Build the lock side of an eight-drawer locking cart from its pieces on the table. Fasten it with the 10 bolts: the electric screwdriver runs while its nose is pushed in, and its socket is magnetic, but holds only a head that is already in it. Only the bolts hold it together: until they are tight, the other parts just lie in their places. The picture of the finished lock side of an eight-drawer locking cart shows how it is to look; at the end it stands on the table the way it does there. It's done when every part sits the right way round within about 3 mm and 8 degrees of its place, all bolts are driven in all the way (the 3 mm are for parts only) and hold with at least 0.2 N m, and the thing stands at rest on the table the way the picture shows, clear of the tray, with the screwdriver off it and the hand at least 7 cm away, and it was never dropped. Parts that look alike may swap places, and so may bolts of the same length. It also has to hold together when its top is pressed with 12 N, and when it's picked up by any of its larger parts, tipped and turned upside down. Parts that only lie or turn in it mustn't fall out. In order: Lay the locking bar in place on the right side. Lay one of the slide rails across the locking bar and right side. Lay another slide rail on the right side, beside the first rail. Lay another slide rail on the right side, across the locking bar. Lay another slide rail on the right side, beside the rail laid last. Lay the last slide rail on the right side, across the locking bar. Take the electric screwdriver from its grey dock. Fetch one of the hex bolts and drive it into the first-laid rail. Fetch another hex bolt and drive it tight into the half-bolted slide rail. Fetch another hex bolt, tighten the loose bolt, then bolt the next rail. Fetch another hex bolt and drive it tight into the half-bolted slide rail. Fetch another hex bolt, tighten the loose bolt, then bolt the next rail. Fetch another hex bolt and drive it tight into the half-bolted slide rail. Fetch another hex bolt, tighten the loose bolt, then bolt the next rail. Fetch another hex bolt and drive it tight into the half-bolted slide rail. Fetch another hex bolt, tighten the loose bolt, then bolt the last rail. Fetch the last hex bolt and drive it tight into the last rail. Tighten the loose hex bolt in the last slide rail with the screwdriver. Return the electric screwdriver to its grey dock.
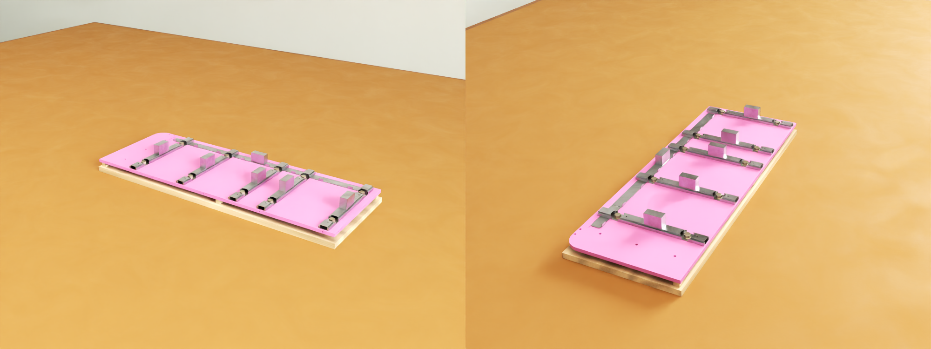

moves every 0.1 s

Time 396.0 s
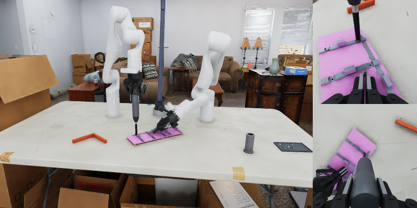C516 R472579548500600501408499539037e445468614 L496628554421561492489500599002e573506538

R501501500
R500501500
hold
hold
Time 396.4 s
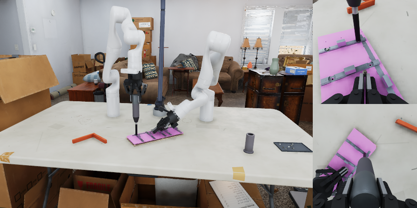C516 R472580548500600501408499539037e446468614 L496628554421561492489500599002e573506538

hold
hold
hold
hold
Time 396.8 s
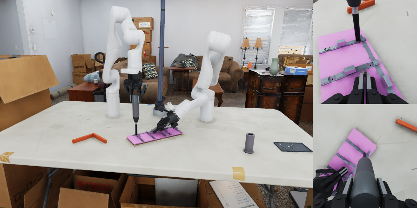C516 R472580548500600501408499539037e446468614 L496628554421561492489500599002e573506538

hold
hold
hold
hold
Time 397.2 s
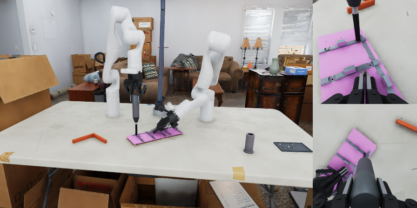C516 R472580548500600501408499539037e446468614 L496628554421561492489500599002e573506538

hold
hold
hold
hold
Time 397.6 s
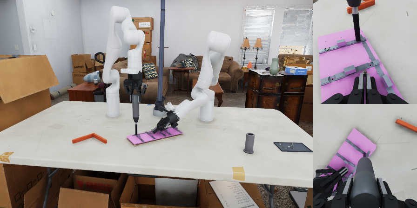C516 R472580548500600501408499539037e446468614 L496628554421561492489500599002e573506538

hold
hold
hold
hold
